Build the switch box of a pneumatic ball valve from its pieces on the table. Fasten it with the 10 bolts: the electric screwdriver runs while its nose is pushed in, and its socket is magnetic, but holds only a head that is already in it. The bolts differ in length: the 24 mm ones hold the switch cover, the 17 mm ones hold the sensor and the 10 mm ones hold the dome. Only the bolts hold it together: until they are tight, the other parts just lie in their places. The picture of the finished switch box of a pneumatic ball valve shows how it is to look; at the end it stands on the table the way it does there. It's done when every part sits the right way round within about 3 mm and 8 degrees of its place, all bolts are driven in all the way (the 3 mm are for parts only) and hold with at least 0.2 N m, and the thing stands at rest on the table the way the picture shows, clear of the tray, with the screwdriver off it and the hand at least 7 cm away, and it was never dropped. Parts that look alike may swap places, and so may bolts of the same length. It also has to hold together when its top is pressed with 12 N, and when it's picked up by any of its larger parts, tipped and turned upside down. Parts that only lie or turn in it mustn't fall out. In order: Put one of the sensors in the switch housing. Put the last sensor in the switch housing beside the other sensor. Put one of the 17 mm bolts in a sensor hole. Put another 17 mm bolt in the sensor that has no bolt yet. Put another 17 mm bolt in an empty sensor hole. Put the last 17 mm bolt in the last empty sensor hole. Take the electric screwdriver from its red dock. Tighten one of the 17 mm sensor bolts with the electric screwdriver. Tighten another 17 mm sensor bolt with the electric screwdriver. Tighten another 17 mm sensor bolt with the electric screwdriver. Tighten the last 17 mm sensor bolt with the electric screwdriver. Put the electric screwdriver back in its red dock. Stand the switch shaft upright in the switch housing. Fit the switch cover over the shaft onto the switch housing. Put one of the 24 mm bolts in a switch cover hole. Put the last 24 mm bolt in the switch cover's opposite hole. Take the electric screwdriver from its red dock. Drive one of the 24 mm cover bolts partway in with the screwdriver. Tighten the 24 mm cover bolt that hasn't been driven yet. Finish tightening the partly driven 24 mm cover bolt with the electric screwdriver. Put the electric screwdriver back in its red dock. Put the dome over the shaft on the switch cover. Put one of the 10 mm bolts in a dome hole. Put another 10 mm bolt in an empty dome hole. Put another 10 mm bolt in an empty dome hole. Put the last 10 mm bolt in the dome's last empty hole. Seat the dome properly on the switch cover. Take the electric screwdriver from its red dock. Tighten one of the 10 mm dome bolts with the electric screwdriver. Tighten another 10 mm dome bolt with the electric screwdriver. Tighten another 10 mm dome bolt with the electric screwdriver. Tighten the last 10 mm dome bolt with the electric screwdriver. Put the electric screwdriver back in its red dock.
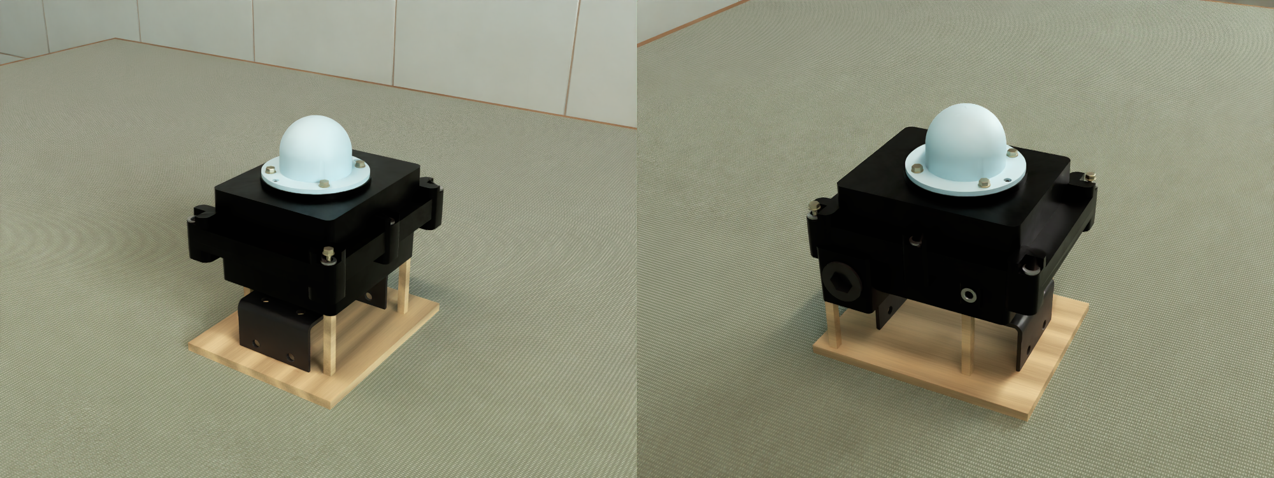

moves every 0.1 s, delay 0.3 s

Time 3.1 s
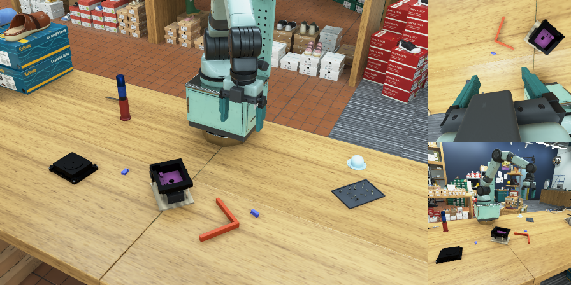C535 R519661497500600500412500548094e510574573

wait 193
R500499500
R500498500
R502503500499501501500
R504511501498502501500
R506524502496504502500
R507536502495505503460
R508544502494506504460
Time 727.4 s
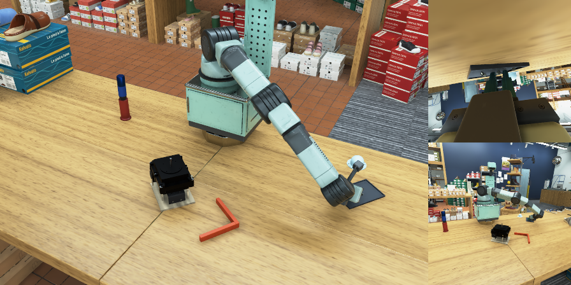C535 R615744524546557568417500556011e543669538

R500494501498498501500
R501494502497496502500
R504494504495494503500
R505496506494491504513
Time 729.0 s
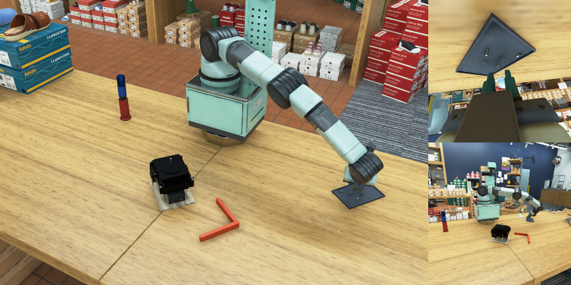C535 R619740529519576562404500529024e556658544

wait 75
R500501500500500500487
R501502501
R501504501500499500500
R501506501
R500508500500499500500
R500508500
R501506500
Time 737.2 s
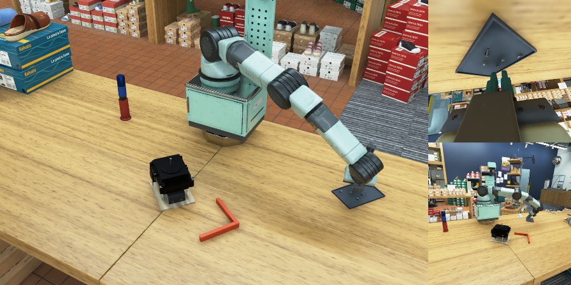C535 R620741530518576562404500529011e557660544

R501505501
hold
hold
R500500500
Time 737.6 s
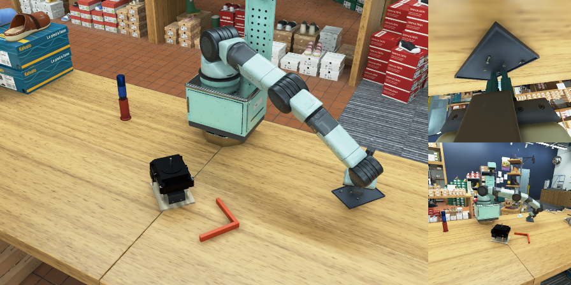C535 R620744530518576562404500528011e558664546

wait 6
R500501500
hold
R500502500
hold
hold
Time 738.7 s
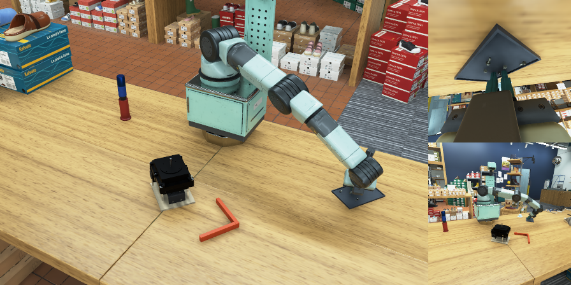C535 R620745530518576562404500528011e558665546

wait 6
R500502500500500500489
hold
hold
hold
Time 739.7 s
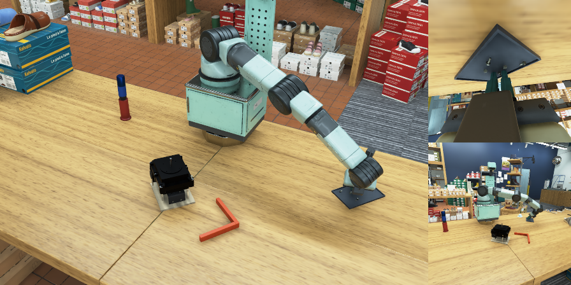C535 R620745530518576562404500528011e558665546

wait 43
R499501500
R499499500499500500500
R496494499498500500500
R491485497496500501500
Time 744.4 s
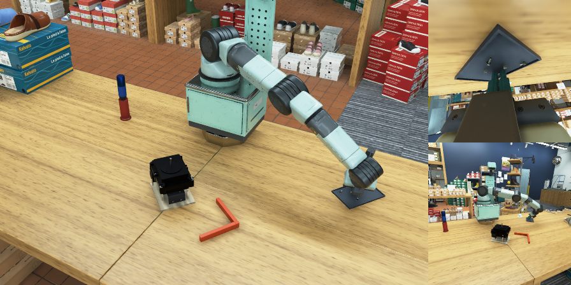C535 R620745530518576562404500528006e558665546

R485477493493501501500
R476471490490501502500
R469467487488501503500
R465464485486501504500e475434500
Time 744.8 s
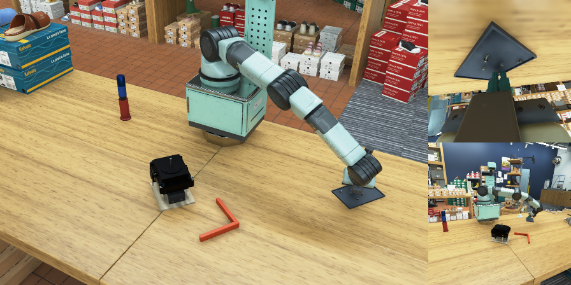C535 R617741529518579559404501528006e554651542

R462463485485501504500
R460464486485500504500
R458466488485499505500
R457468489485499505500
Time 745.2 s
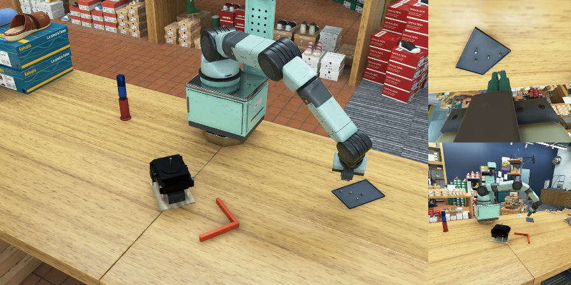C535 R604726523515589542405502530006e543623542

R455470489485498505500
R453474489485497506500
R451478489485496506500
R450483490485495506500
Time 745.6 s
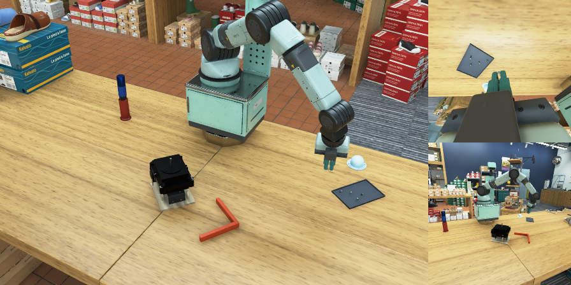C535 R588714518510597523404503529006e537605548

R448486491484494506500
R448488493485493507500
R446489495486492507500
R446490496487492506500
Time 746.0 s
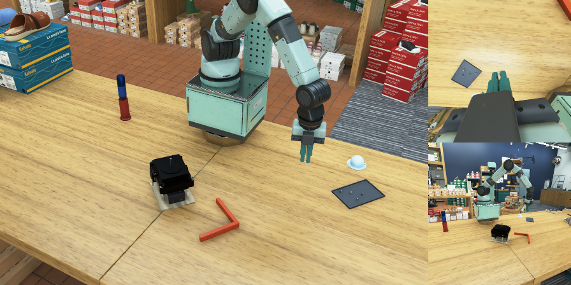C535 R565703513501600498402501522006e528586562

R447491498488491506500
R449491500489491506500
R449491501489490506500
R448491503490489505500
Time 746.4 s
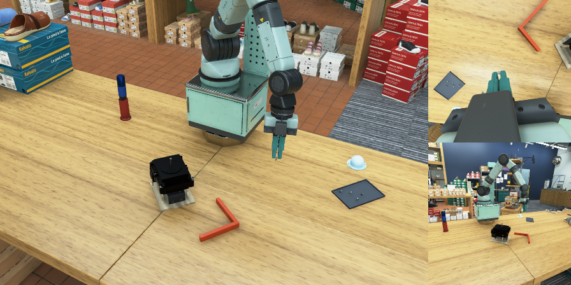C535 R544699511494598479401497512006e525579570

R447490505492489504500
R447489506493489503500
R448490508493489503500
R451491510494488502500
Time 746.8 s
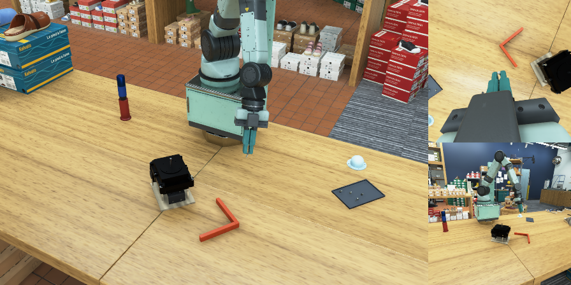C535 R519695512491592461401489496006e521572580

R451492511494488501500e480496504
R451494512495488499500
R451497513496488498500e473501494
R453501515496488497500
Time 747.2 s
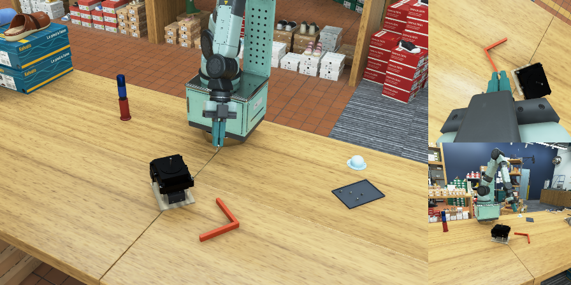C535 R497691516496587451403485479006e514569583

R456508516496489496500
R458515518496490495500
R460522520496490494500
R462527518496490493500
